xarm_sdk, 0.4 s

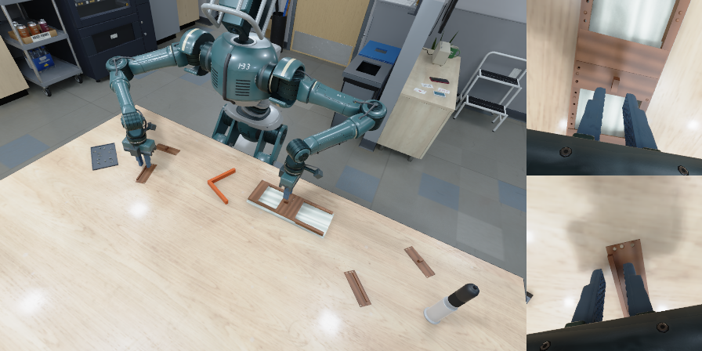R 452 -195 786, 0 0 -100, -32 95 0, 22. L 309 385 835, 0 -1 -100, 100 2 0, 22. Base. Camera 977 576 1612, -64 -29 -71, -49 87 9
right.set_servo_cartesian([452.4, -194.8, 785.6, -179.8, -0.1, -161.0])
right.set_gripper_position(172)
left.set_servo_cartesian([309.5, 384.9, 835.1, 179.9, 0.3, 91.4])
left.set_gripper_position(167)
base.move(0.0, 0.0, 0.0)

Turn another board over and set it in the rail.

right.set_servo_cartesian([451.9, -195.0, 776.5, -179.9, 0.3, -161.0])
base.move(0.0, 0.1, 0.0)
